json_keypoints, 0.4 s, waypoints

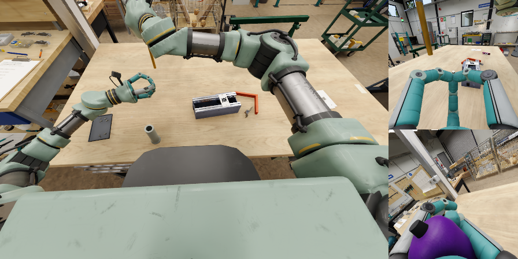R 651 179 395, 87 50 -3, 20 -40 -90, 9, tips 0 0 136, -14 -8 56, 18 -12 84. L 535 144 189, 40 -92 0, -82 -36 45, 0, tips 0 8 131, 7 -4 131, -7 -4 131. Base. Camera 92 -1 573, 49 -3 -87, -5 -100 0
{"right": {"points": [547.4, 118.8, 398.9, 648.4, 184.5, 408.4, 654.2, 172.8, 382.0], "thumb": [0.0, -0.3, 136.4], "index": [-13.6, -8.1, 56.4], "middle": [18.3, -12.4, 84.1]}, "left": {"points": [487.1, 253.6, 189.3, 527.3, 140.2, 193.9, 543.7, 147.4, 184.8], "thumb": [0.0, 8.0, 131.1], "index": [7.3, -3.9, 131.2], "middle": [-6.6, -3.9, 130.8]}, "base": [0.0, 0.0, 0.000]}

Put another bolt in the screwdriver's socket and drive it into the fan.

{"right": {"points": [547.0, 118.8, 400.3, 649.0, 182.7, 404.7, 652.8, 174.7, 386.8], "thumb": [0.0, 2.4, 135.2], "index": [13.9, 12.4, 19.4], "middle": [-21.0, 0.5, 21.7]}, "left": {"points": [498.6, 223.2, 189.6, 539.1, 110.0, 196.2, 555.8, 117.3, 187.0], "thumb": [0.0, 6.1, 130.1], "index": [4.4, -2.0, 129.2], "middle": [-4.9, -2.7, 129.3]}, "base": [0.1, -0.2, 0.000]}
